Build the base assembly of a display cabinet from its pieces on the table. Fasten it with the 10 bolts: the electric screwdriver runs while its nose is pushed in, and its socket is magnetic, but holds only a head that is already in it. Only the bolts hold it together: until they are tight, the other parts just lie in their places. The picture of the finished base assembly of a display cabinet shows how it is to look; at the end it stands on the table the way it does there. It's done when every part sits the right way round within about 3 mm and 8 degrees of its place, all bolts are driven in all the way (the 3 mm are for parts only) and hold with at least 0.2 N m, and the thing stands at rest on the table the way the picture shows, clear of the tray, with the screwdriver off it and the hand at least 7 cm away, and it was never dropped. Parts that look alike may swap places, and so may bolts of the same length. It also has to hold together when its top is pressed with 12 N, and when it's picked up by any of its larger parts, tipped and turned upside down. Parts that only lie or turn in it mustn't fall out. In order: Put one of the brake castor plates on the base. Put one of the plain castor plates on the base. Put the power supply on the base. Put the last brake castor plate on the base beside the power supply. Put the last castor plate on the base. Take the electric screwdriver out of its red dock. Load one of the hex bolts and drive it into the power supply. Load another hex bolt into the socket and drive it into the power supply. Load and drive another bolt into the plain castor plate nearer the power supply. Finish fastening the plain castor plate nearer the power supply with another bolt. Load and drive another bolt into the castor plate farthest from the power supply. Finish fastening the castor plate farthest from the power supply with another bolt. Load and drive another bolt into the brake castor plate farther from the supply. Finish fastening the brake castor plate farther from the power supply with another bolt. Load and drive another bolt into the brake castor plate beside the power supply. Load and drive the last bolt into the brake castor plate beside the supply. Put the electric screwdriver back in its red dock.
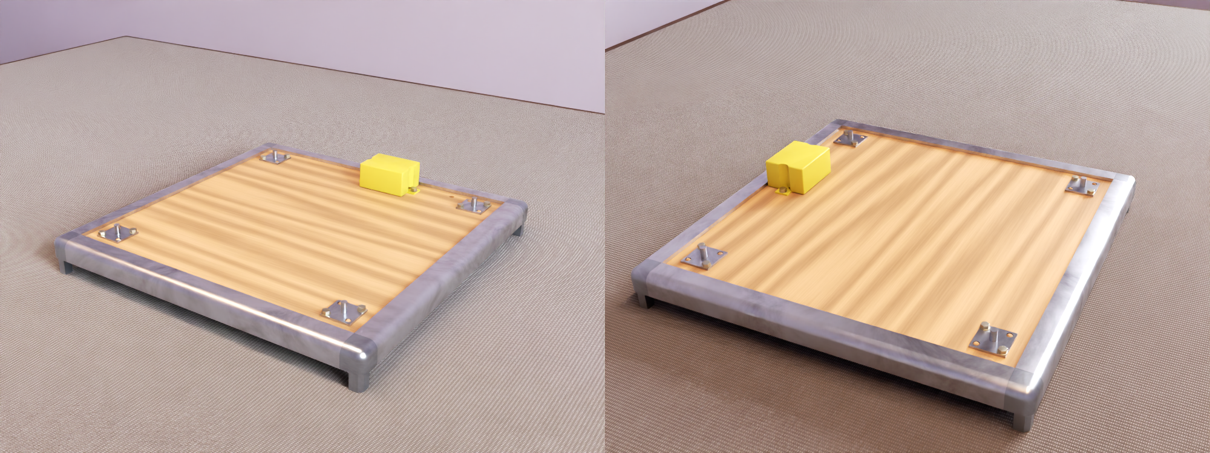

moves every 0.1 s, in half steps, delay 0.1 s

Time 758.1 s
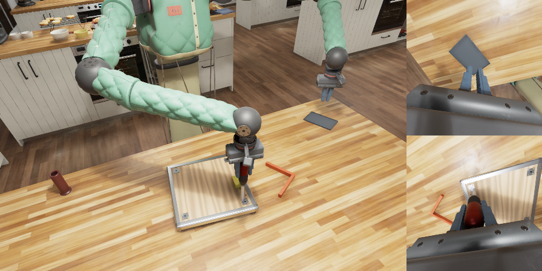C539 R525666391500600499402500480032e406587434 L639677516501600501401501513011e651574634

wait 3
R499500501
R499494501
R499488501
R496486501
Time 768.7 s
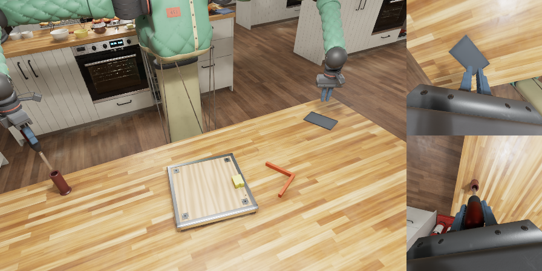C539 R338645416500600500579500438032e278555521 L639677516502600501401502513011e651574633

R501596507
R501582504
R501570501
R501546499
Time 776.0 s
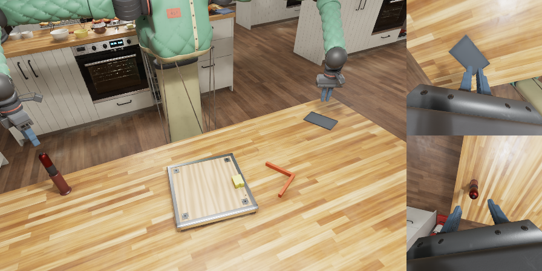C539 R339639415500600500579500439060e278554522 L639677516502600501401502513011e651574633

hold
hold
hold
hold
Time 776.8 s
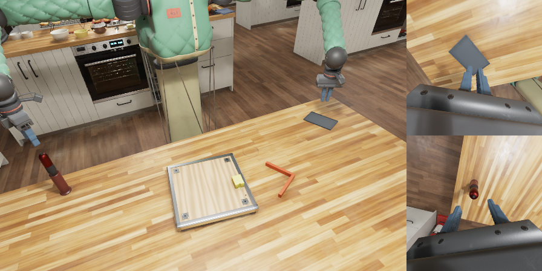C539 R339639415500600500579500439060e278554522 L639676516502600501401502513011e651574633

done
